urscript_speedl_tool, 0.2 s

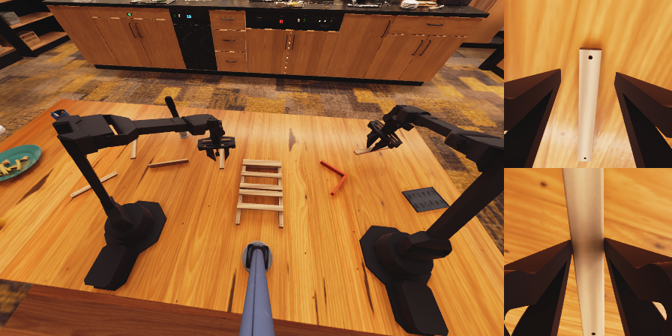R 556 581 535, 0 100 0, -25 1 97, 22. L -144 590 482, 0 100 0, -99 0 -10, 40. Camera 659, 0 81 59, 100 0 0

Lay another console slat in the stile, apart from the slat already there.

speedl(in_tool([0.149, 0.062, -0.015, -0.01, -0.01, -0.66]), a=5) # right
rq_move(177) # right
speedl(in_tool([-0.047, 0.017, 0.087, -0.05, 0.04, -0.08]), a=5) # left
rq_move(103) # left
